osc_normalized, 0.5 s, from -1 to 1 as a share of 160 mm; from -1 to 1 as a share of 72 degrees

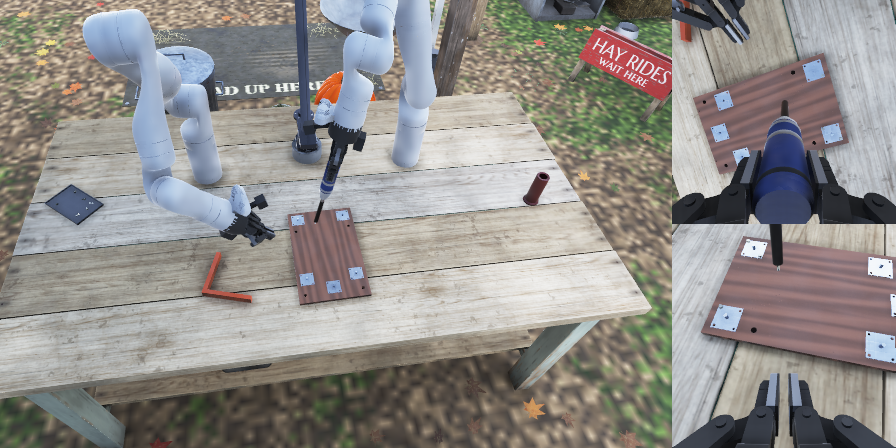R 401 -153 860, -16 63 -76, 97 23 -1, 7. L 347 30 1025, 8 -23 -97, -95 28 -14, 34. Camera 1171 -114 1844, -61 12 -78, 15 99 3

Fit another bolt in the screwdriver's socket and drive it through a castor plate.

[-0.061, -0.684, 0.011, -0.099, -0.001, -0.023, 0.80, -0.118, -0.352, -0.072, 0.103, 0.031, 0.002, 0.99]
